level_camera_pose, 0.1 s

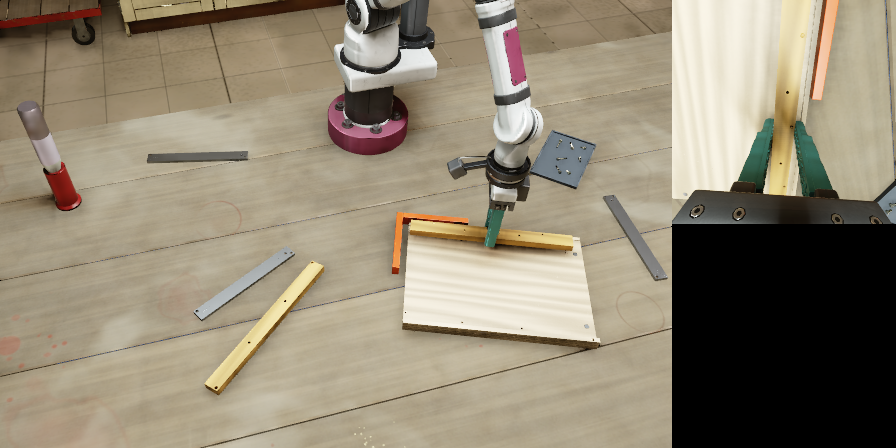R 275 875 774, 0 100 -1, 14 1 99, 25. Camera 1668, 0 74 67, 100 0 0
R569719443500600499514501599025

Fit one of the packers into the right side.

R568720443500600501513499599019
